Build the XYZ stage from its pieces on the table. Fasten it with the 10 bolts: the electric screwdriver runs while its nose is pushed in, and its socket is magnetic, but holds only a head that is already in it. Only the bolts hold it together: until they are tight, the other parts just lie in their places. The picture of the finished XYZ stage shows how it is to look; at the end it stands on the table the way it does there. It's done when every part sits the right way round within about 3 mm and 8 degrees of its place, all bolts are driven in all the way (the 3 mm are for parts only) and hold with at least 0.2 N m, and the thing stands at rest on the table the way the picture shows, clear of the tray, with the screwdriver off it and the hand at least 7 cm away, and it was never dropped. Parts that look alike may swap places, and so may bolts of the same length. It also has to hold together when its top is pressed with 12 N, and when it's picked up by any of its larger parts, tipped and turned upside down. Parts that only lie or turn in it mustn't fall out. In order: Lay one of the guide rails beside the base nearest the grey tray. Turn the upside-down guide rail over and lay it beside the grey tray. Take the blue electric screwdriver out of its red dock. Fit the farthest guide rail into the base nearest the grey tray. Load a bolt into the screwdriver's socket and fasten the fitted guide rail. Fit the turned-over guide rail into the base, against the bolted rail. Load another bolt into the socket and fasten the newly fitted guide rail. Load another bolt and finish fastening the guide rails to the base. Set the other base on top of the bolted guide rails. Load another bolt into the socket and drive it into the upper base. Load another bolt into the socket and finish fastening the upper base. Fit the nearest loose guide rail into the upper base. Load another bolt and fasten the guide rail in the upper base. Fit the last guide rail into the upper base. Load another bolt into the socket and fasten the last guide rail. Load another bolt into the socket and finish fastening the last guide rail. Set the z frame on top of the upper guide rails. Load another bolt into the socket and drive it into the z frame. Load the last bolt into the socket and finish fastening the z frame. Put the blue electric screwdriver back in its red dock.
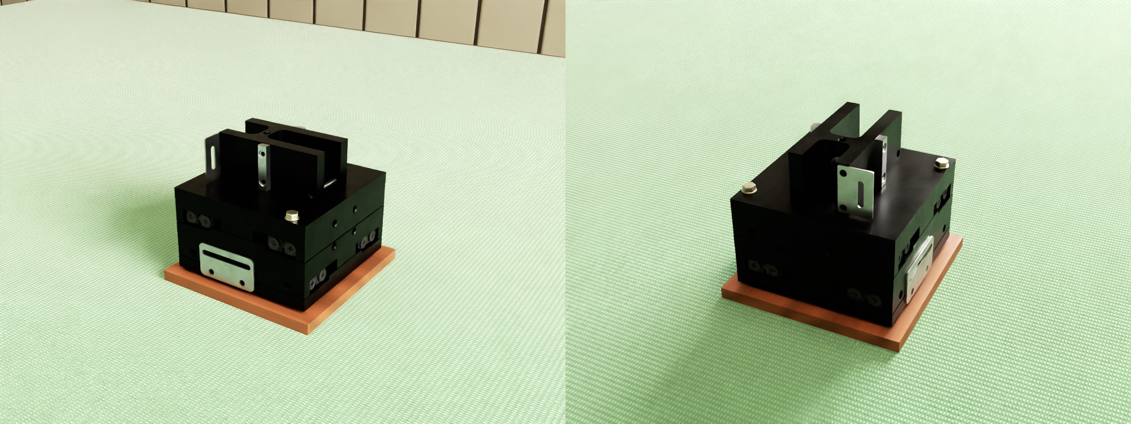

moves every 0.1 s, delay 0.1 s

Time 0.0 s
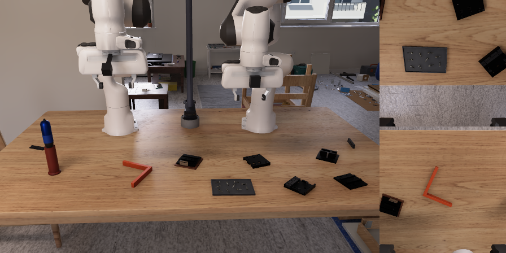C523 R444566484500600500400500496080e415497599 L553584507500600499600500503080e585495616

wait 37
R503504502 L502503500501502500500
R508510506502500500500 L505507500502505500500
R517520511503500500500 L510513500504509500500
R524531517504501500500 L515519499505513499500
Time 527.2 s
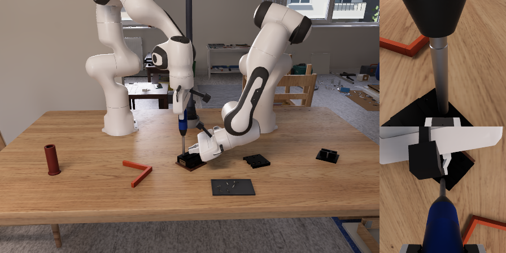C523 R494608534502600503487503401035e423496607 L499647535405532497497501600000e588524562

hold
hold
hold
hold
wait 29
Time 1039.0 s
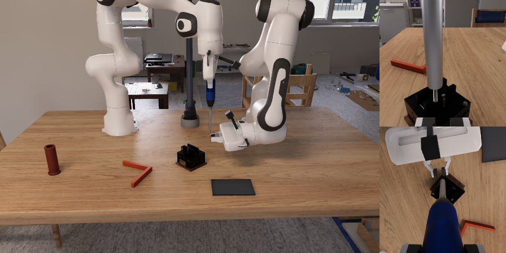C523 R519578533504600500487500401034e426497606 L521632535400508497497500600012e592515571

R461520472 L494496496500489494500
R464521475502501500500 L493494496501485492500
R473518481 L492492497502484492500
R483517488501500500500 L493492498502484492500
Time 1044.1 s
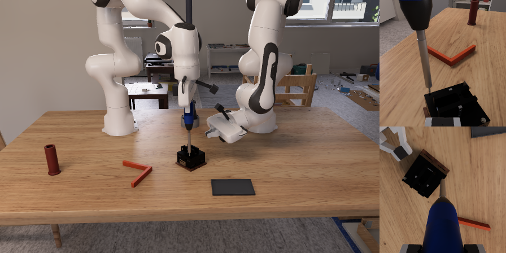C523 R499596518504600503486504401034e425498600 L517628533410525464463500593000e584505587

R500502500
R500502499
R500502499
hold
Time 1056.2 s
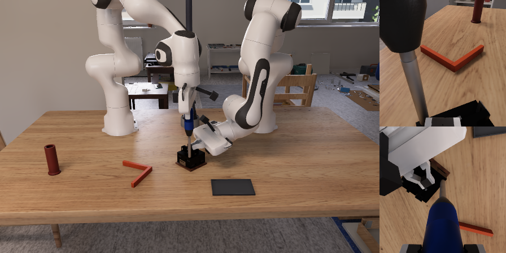C523 R500602518504600504487504401034e426499597 L502638526410524464463500593000e580515572

hold
hold
R500506501
hold
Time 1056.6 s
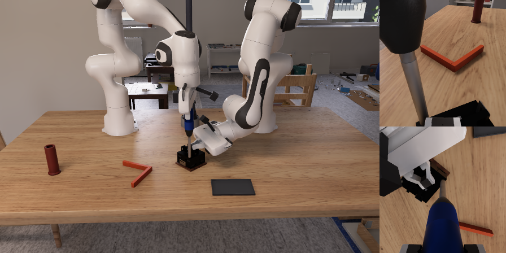C523 R500602518504600504487504401034e426499596 L502638526410524464463500593000e580515572

hold
R499506500
hold
hold
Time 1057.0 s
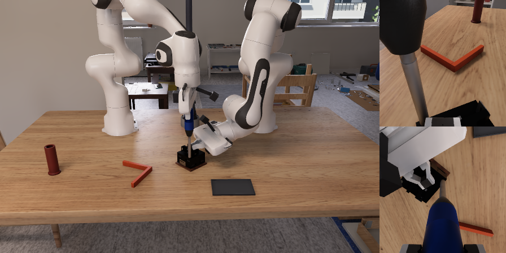C523 R500602518504600504487504401034e426499596 L502638526410524464463500593000e580515572

hold
R500506501
hold
hold
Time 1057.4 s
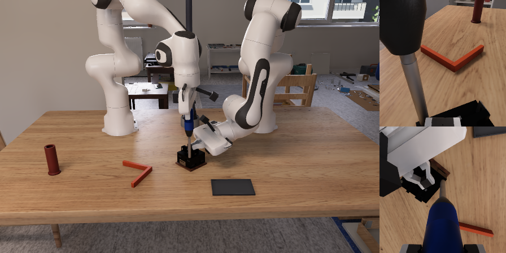C523 R500603518504600504486504401034e426499596 L502638526410524464463500593000e580515572

hold
R499506500
hold
hold
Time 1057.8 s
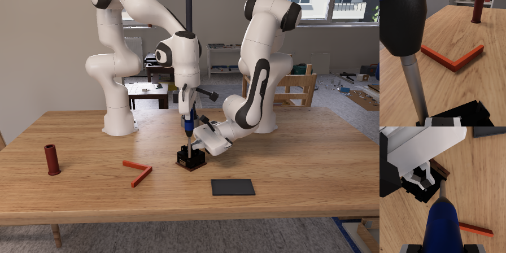C523 R500603518504600504487504401034e426499596 L502638526410524464463500593000e580515572

hold
hold
hold
R500506501
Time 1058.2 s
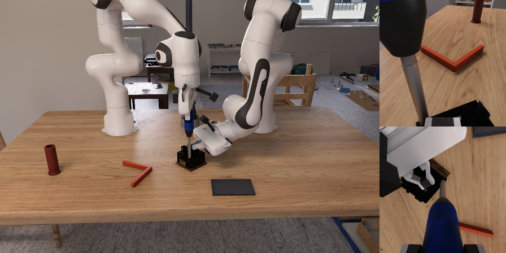C523 R500603518504600504487504401034e426499596 L502638526410524464463500593000e580515572

hold
hold
hold
hold
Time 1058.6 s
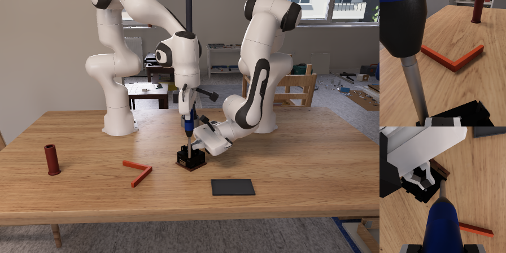C523 R500603518504600504487504401034e426499596 L502638526410524464463500593000e580515572

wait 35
R499507500
hold
hold
hold
hold
hold
hold
hold
hold
hold
R499506501
R499503501
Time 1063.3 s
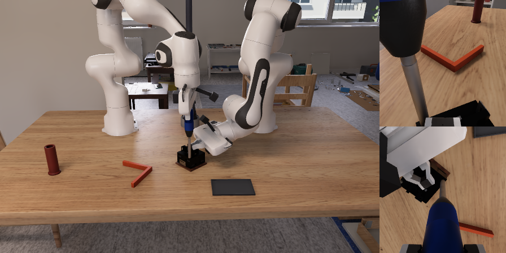C523 R500603518504600504487504401034e426499596 L502638526410524464463500593000e580515572

R499499501
R500494501
R500490501
R500484500
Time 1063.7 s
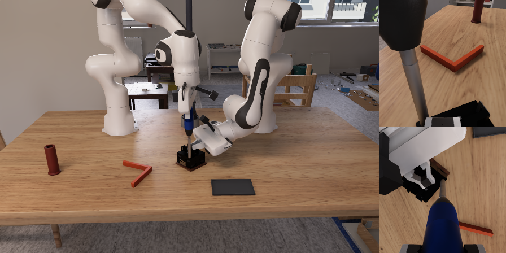C523 R499602519504600503486504401034e426499597 L502638526410524464463500593000e580515572

R500481499
R500482499
R497483499500501500500 L501502502
R487486499500504500500 L504499502
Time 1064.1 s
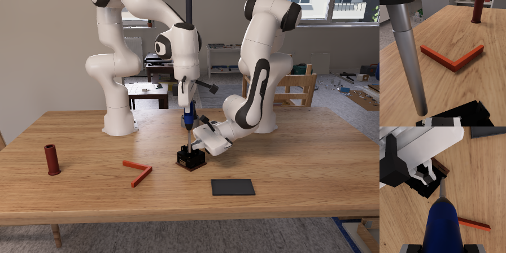C523 R500595518504600503486504401034e425498600 L502638526410524464463500593000e580515572

R474490499500508500500 L507494503
R459493498500512500500 L510487504500500499500
R449494498500515501500 L514483506501502497540
R446496498500516501500 L522484507502507492540
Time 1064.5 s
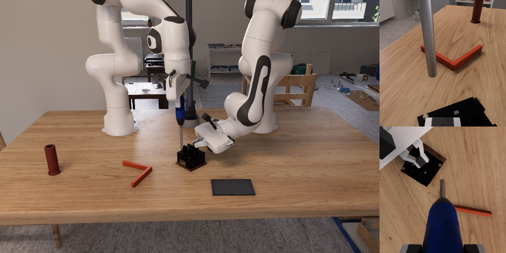C523 R489591518505600502476503403034e422496608 L504635528410525464463500593000e581512575

R447497499500516501500 L530486507504512485540
R446496499500517501500 L537490508505516478540
R444495499499517501500 L542492508505519474540
R445494499499516501500 L545494508503521472540
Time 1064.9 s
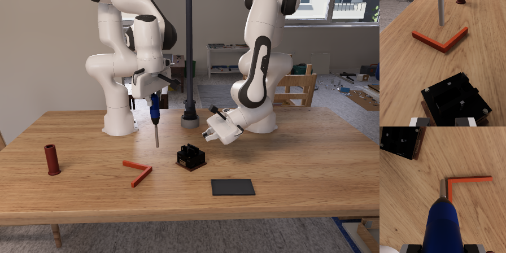C523 R466589517505600501452503412034e417495618 L517629531413544480478501598028e582503590

R446494500500516501500 L547494507501521470538
R446495500500516501500 L547494507499520470500
R446496500500517501500 L546493507497520471500
R446496499500517501500 L546492506495521471500
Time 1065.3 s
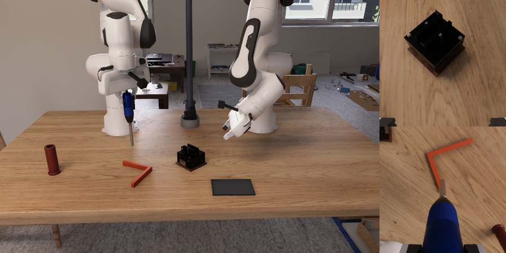C523 R442587517504600499432502426034e414495627 L537627535436577504509501600080e583497605

R446495499500516501500 L546490505492521471500
R445495500500516501500 L547490504490520472500
R445495500500516501500 L544492505489519474500
R446495499499517501500 L538494504490517478500
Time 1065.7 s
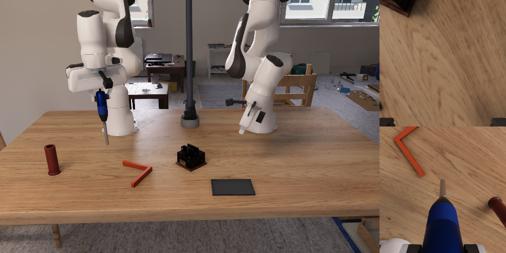C523 R419586517503600498416502445034e413496631 L556623537474596509539502592080e583495619

R446495498499517501500 L528495504492513483500
R446495498500516501500 L516497503495508490500
R445496498500516501500
R445496498500517501500 L502500500
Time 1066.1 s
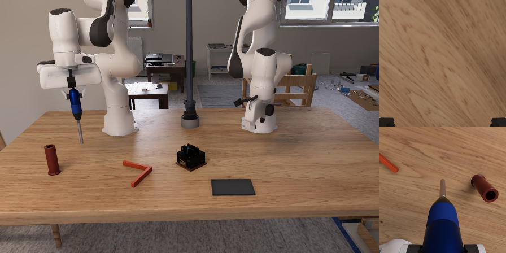C523 R395584516502600497405501468034e413495630 L568620539499600500556501583080e581495628

R448497498500516501500 L501500500500500499500
R454500499500513501500
R465503499500510501500
R480506499500506501500
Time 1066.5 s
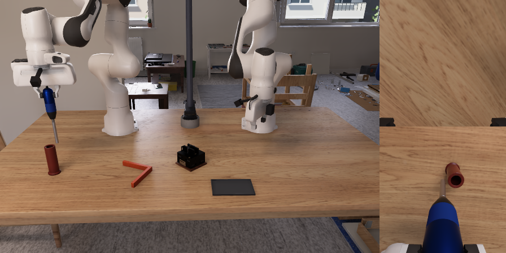C523 R373584516501600496400500490034e411495625 L569620539500600499557500582080e581495629

R493506499
hold
R500500500500500500500
R500499499
